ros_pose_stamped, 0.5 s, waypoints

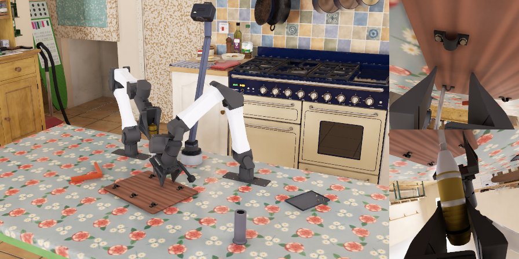R 238 -45 947, 50 71 -49, -82 58 0, 36. L 284 50 784, -20 -47 -86, 93 -35 -2, 56. Camera 1764 1012 1600, -83 -47 -32, -49 87 -1
right_pose: {position: {x: 0.2380, y: -0.0453, z: 0.9473}, orientation: {x: -0.398, y: 0.767, z: 0.231, w: 0.446}}
right_gripper: {position: 0.0362}
left_pose: {position: {x: 0.2841, y: 0.0505, z: 0.7838}, orientation: {x: 0.791, y: 0.550, z: -0.225, w: 0.143}}
left_gripper: {position: 0.0558}

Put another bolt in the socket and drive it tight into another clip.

right_pose: {position: {x: 0.2385, y: -0.0443, z: 0.9439}, orientation: {x: -0.399, y: 0.769, z: 0.229, w: 0.444}}
right_gripper: {position: 0.0256}
left_pose: {position: {x: 0.2841, y: 0.0505, z: 0.7838}, orientation: {x: 0.792, y: 0.550, z: -0.225, w: 0.143}}
left_gripper: {position: 0.0559}
